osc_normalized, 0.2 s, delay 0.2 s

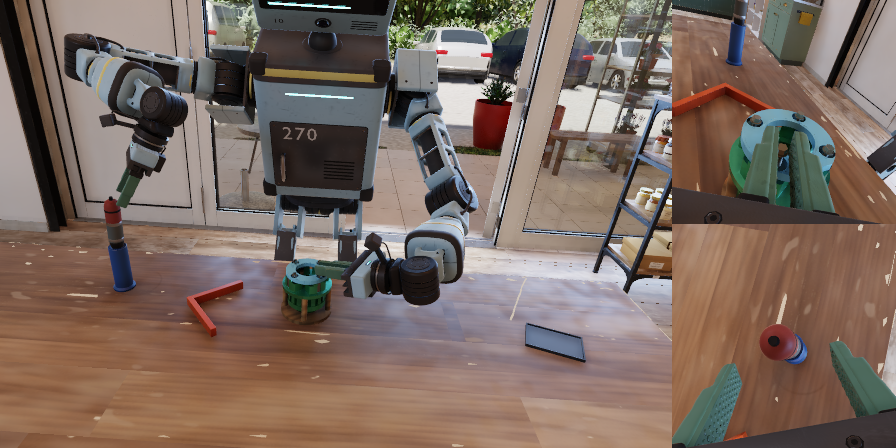R 422 -398 230, 22 -45 -87, -90 -43 0, 72. L 506 41 128, -44 -88 -21, -90 44 3, 10. Base. Camera 1282 64 609, -90 0 -44, -3 100 5

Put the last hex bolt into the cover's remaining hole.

[0.000, 0.000, 0.000, 0.000, 0.000, 0.000, -0.31, -0.001, 0.000, -0.002, 0.000, -0.001, 0.051, 1.00, 0.000, 0.000, 0.000]
